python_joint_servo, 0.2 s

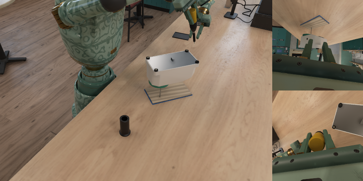R joints 128 12 -94 84 -110 87 -111, 578 34 353, 43 24 -87, -27 -89 -37, 32. L joints 72 53 -55 91 141 -82 135, 554 187 194, 6 -81 -59, 99 -1 13, 29. Torso joints 246. Base. Camera 834 -935 786, -37 65 -66, 87 50 1
right.servo_j([2.240, 0.214, -1.646, 1.465, -1.915, 1.511, -1.935])
right.gripper.move(0.032)
left.servo_j([1.254, 0.923, -0.959, 1.581, 2.459, -1.425, 2.350])
left.gripper.move(0.029)
torso.move(0.246)
base.move(0.000, 0.000, 0.000)

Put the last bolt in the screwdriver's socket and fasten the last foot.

right.servo_j([2.307, 0.122, -1.756, 1.194, -1.854, 1.673, -2.216])
right.gripper.move(0.022)
left.servo_j([1.255, 0.924, -0.959, 1.578, 2.462, -1.429, 2.349])
